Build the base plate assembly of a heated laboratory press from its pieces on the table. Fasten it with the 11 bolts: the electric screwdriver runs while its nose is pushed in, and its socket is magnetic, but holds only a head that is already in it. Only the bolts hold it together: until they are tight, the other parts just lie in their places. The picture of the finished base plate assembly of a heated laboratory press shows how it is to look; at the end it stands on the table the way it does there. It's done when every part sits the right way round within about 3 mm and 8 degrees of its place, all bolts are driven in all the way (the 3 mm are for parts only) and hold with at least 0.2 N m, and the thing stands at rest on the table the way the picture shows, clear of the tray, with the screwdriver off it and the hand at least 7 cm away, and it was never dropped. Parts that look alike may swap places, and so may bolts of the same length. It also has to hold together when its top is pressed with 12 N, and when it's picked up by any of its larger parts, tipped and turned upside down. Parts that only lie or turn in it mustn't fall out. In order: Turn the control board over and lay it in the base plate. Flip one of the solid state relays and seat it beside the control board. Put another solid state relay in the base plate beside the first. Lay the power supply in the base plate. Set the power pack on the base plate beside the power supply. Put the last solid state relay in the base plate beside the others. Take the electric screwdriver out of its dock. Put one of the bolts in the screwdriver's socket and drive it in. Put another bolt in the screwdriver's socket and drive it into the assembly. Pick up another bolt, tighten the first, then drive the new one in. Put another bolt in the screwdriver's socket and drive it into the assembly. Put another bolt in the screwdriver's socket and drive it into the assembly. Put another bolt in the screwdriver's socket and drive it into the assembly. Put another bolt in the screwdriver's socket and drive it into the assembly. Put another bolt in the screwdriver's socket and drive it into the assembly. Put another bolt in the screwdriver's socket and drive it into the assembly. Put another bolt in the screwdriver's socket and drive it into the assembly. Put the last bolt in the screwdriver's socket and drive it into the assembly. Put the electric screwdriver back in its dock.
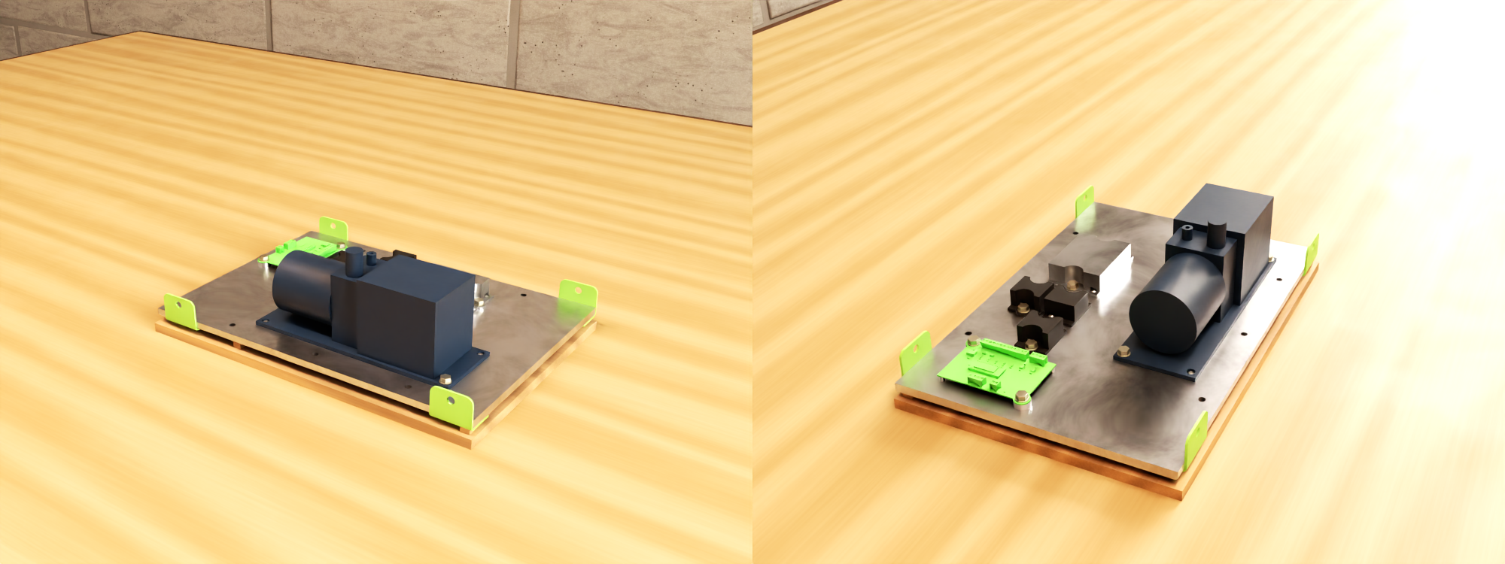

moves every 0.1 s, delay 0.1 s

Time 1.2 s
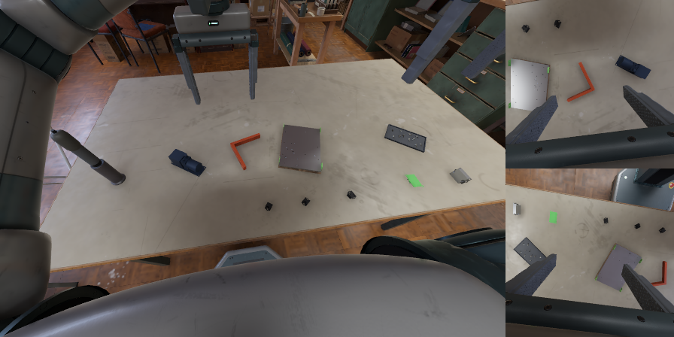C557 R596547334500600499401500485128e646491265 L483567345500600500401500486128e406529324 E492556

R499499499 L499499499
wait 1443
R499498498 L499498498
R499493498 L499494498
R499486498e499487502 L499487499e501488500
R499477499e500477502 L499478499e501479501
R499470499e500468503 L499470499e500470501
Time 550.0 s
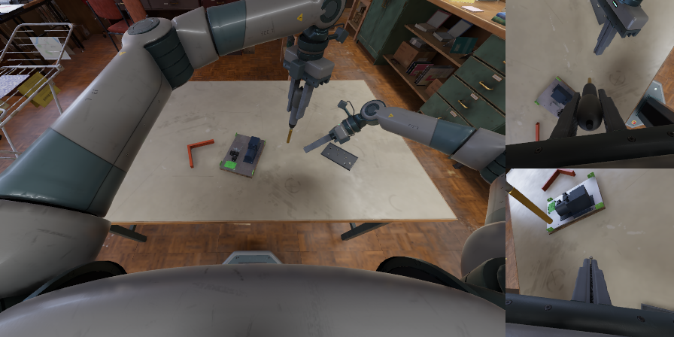C557 R562645369431572500549548573001e650575298 L541594367500600500556500417034e460539342 E499556

R480495496518487507500 L505498500500499500500
R481496496518487507500
R481496496519488507500e499511497 L500503499
R481496496519488507500 L499509499
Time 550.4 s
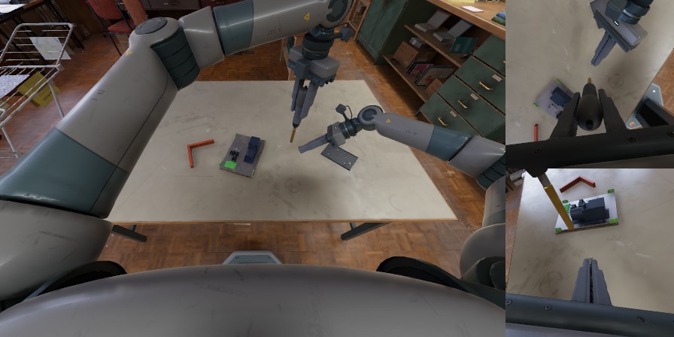C557 R556644368425566503533534588001e650579296 L544594367500600499557499418034e463539342 E499556

R481496496519489506500 L499513498
R481496497519489506500 L499513498
R483497497518490506500 L499509498
R484497497516491505500 L500505498
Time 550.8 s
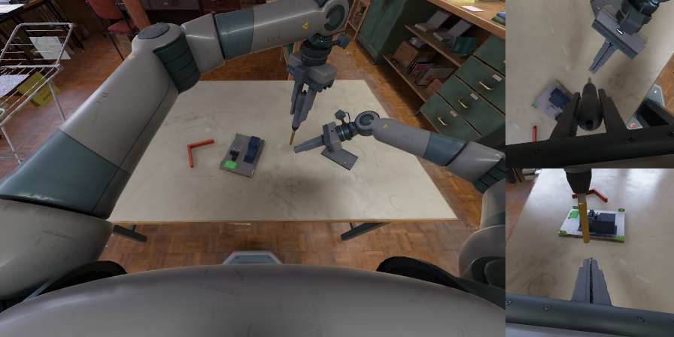C557 R551643368420560506520517596001e651582295 L544597367500600500557500418034e463541342 E499556

R488497497513493504500 L500502498
R491497498510495503500
R495498498 L499500499
hold
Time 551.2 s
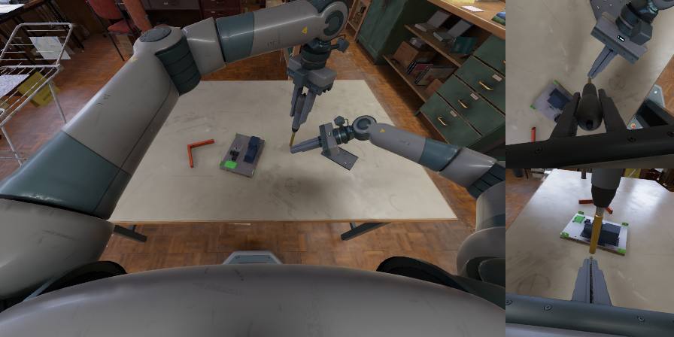C557 R546642367416554508510501599001e650586293 L544599367500600499557499418034e463543342 E499556

L498500499
hold
hold
hold
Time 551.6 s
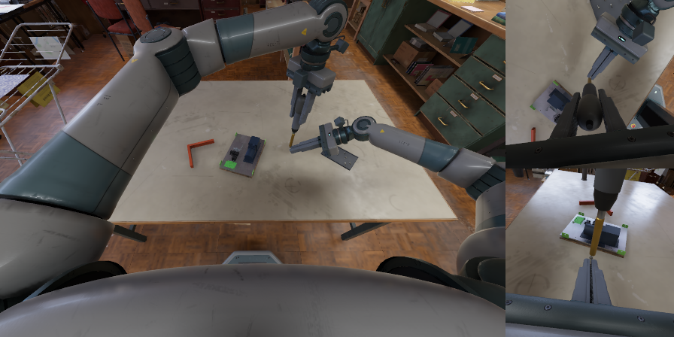C557 R546642367416554508510500600001e650586293 L544600367500600500557499418034e463543342 E499556

hold
hold
R499498499
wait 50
L499498498500499500500
L500499498500496500500
L500500497501493500500
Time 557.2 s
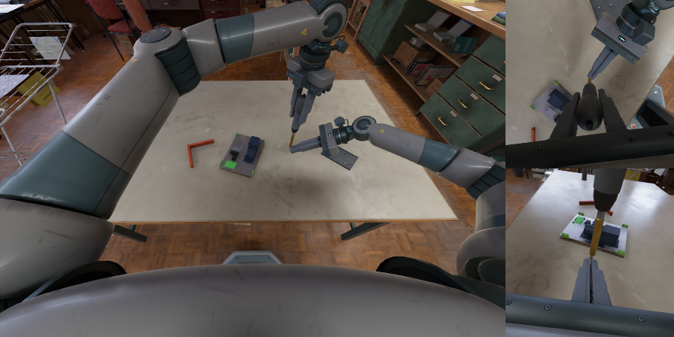C557 R546642367416554508510500600001e650586293 L544600367500600499558499418034e463543342 E499556

L500501497501491500500
L500501498501491500500
L499501498500491500500
L500501499500492500500
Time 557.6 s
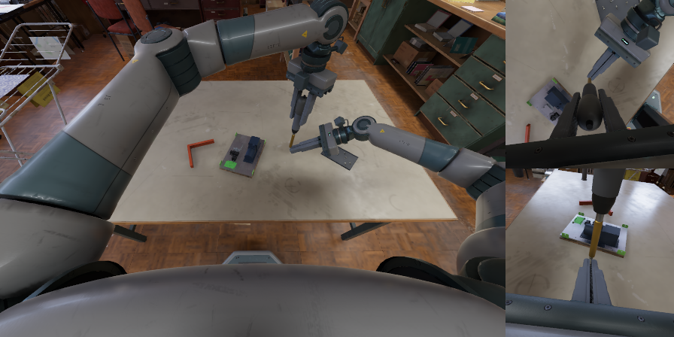C557 R546642367416554508510500600001e650586293 L544601367500600500565500424034e463543342 E499556

L499501499500494500500
hold
L498499500
hold
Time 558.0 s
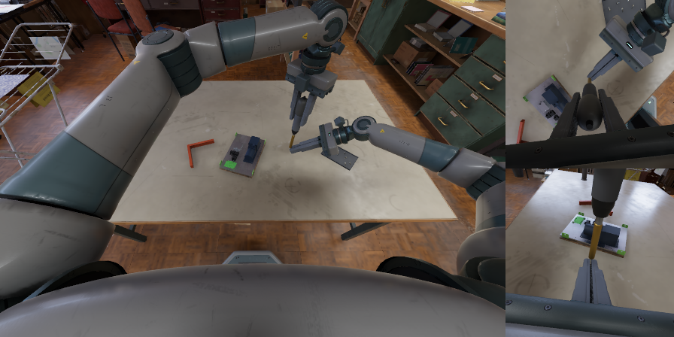C557 R546642367416554508510500600001e650586293 L544602367500600500570500429034e464544342 E499556

L497499499
L497499498
L499499497
L500499497
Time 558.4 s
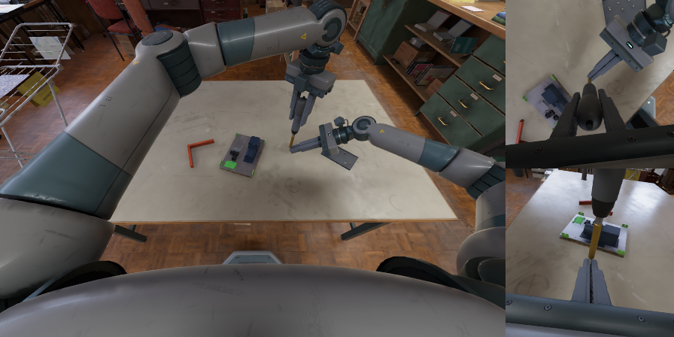C557 R546642367416554509510500599001e650586293 L544602367500600500570499429034e463544342 E499556

L501499499
L501499501
L499499501
L497499500
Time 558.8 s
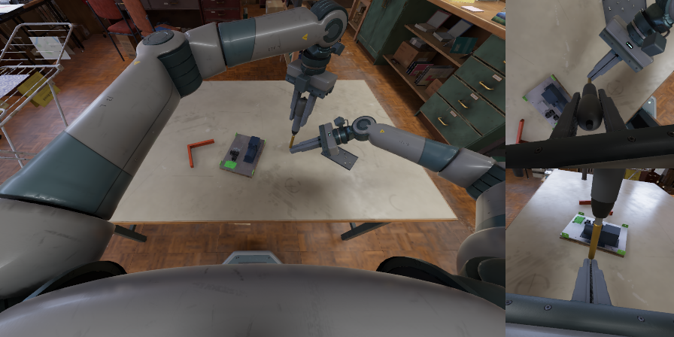C557 R546642367416554509510500599001e650586293 L545602367500600500570500429034e464544342 E499556

L497499499
L498499498501499500500
L500499498501497500500
L500499498501495500500
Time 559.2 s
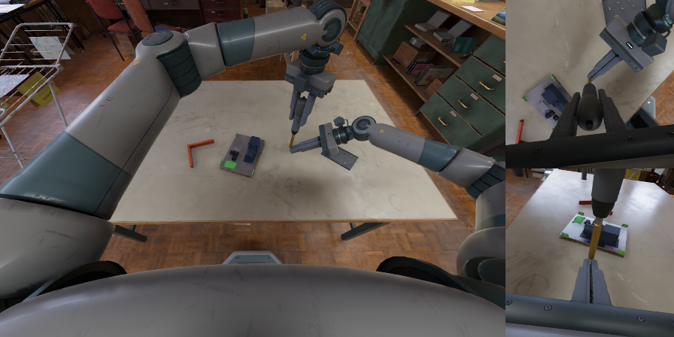C557 R546642367416554509510500599001e650586293 L544602367500600499570499429034e463544342 E499556

L500500499501494500500
L499500499501494500500
hold
hold
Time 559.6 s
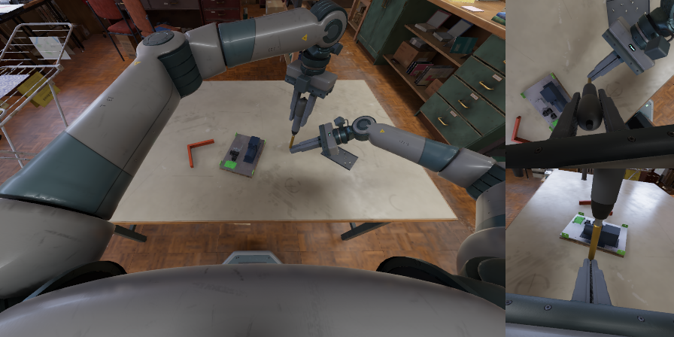C557 R546642367416554509510500599001e650586293 L544603367500600500575500433034e464544342 E499556

hold
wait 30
R499498498500500500515
R499499498500500500508
hold
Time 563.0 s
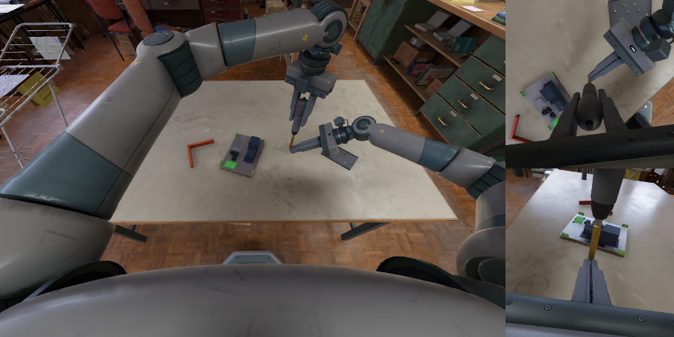C557 R546642367416554509510500599007e650586293 L544603367500600500576500435034e464544342 E499556

R499500499500500500497
hold
R499499499500500500497
hold
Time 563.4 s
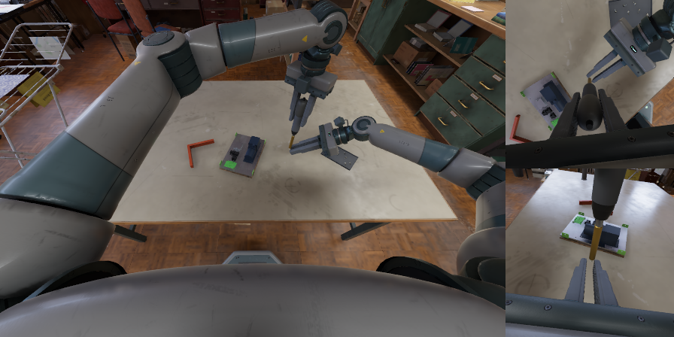C557 R546642367416554508510500599013e650586293 L544603367500600500576501435034e464544342 E499556

hold
hold
hold
hold
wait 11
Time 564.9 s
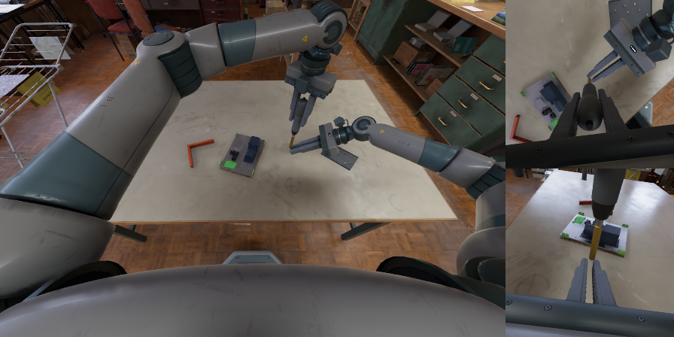C557 R546642367416554508510500599010e650586293 L544603367500600500576500435034e464544342 E499556

hold
hold
hold
hold
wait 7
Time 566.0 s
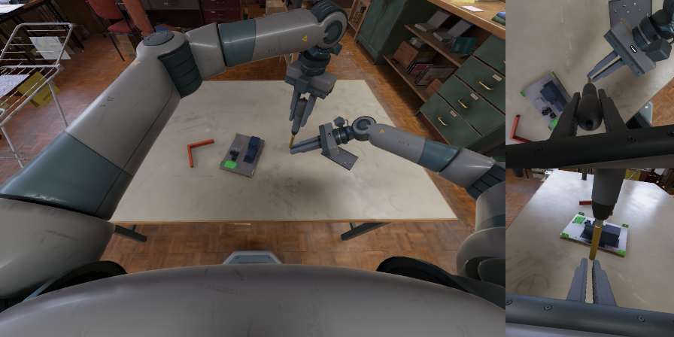C557 R546642367416554508510500599010e650586293 L544603367500600500576500435034e464544342 E499556

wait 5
R505499499
R512500498499501499500
R518501499495503497500
R520502500491505496500
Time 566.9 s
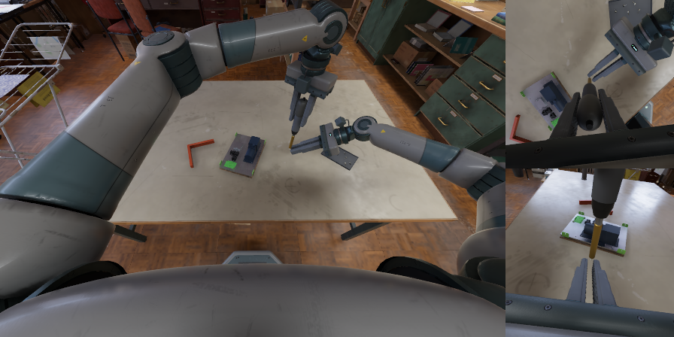C557 R548642367416554509510500599010e650586292 L544603367500600500576500435034e464544342 E499556

R520502501486508494500 L499494499
R520502502483510493500 L497490499
R519501502482511492500 L490487499
R519501502482512492500 L481488498
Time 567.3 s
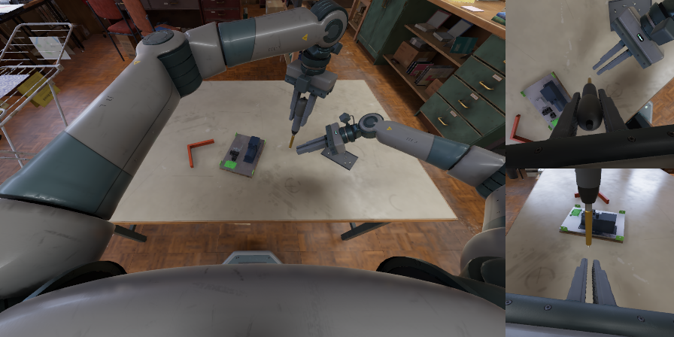C557 R555643367420560507519513597010e652582292 L544602367500600500576500435034e464543342 E499556

R519501501482512492500 L470492498
R519500501482513492500 L463496496
R519501501482513491500 L457498496
R519501502483514491500 L455497496499500500500
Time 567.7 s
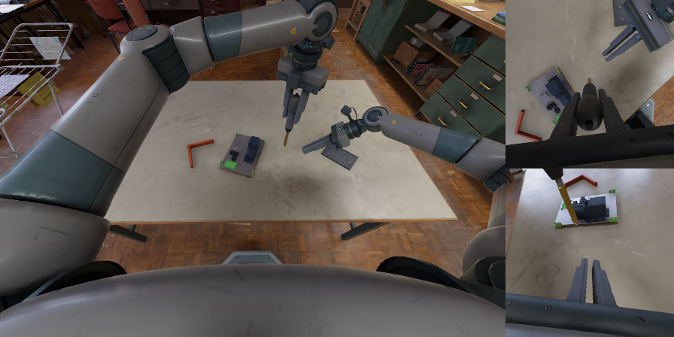C557 R561644368426567505532529590010e652578294 L538599367500600501576501435034e455542343 E499556

R519502502483514491500 L455497497
R519502502484514491500 L455498497
R519502501484515491500e497487510 L456499497
R519501502485515490500 L455499497
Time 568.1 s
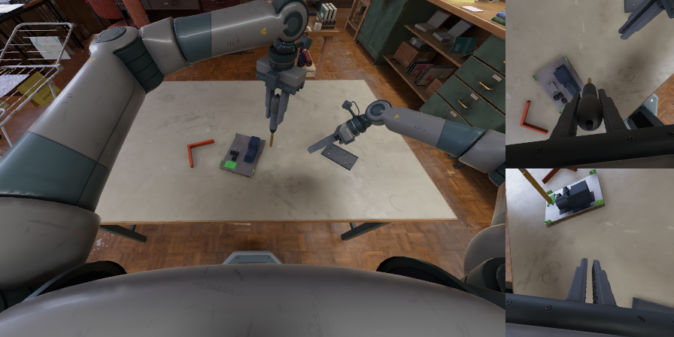C557 R568645369434575501551543574010e652574296 L522599366500600500576500435034e441543343 E499556

R519500502485516490500 L455498497
R519500501486516490500 L455497497
R520500501486516490500 L458499497
R520500501486516490500 L462501497
